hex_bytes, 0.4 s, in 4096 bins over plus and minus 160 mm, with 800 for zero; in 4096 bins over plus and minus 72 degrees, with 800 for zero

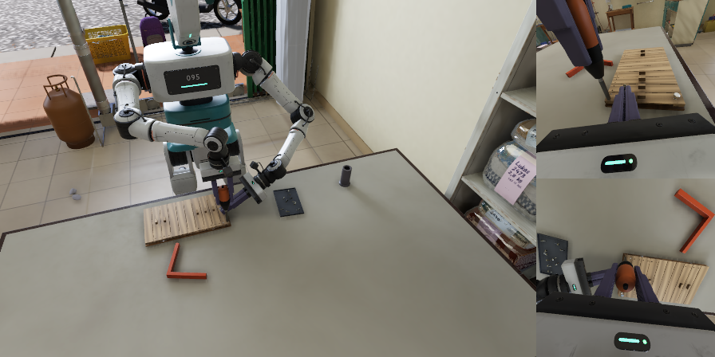R -169 863 867, 0 100 0, -96 0 -29, 38. L -186 961 908, -80 40 -45, -49 0 87, 2. Base. Camera 1761, -1 66 75, 100 2 0

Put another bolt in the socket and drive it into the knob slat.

7F580E809800800800C8E800800800800800800FFF800800800
